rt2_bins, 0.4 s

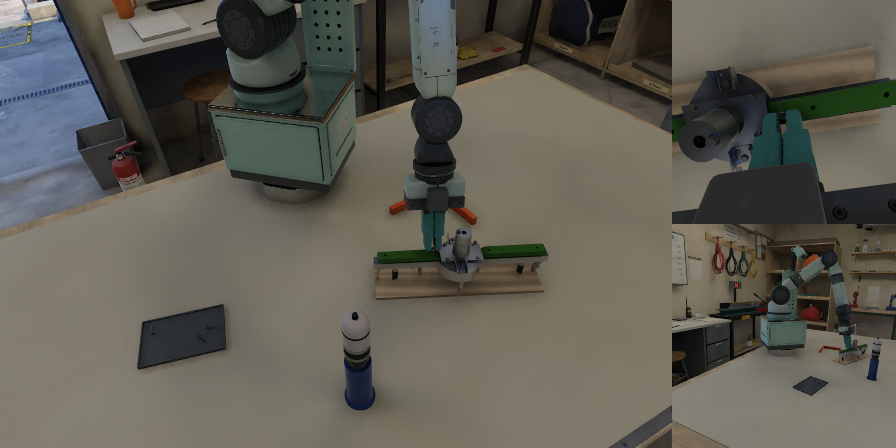R 217 365 89, 28 10 -95, 32 -95 0, 6. Camera 799 422 670, -68 -28 -68, -32 94 -7

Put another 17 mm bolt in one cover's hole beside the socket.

0 128 127 126 128 128 128 255
